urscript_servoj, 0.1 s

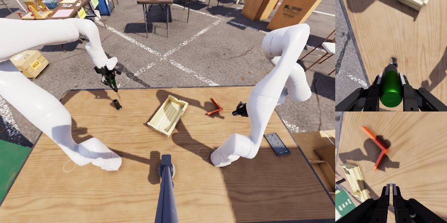R joints -18 43 55 116 -50 82 -110, 330 -488 879, 13 54 -83, -50 -69 -53, 6. L joints -29 25 -42 90 17 72 85, 493 333 1028, 0 0 -100, -98 18 0, 33. Camera -90 -2 1573, 54 -2 -84, -3 -100 0
servoj([-0.3228, 0.7522, 0.9566, 2.0193, -0.8645, 1.4266, -1.9229]) # right
rq_move(237) # right
servoj([-0.5067, 0.4296, -0.7318, 1.5654, 0.2954, 1.2624, 1.4774]) # left
rq_move(158) # left

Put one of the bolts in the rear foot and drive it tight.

servoj([-0.2063, 0.6601, 0.9327, 2.1193, -0.9362, 1.3212, -1.8500]) # right
rq_move(254) # right
servoj([-0.5080, 0.4284, -0.7324, 1.5637, 0.2940, 1.2644, 1.4789]) # left
rq_move(255) # left
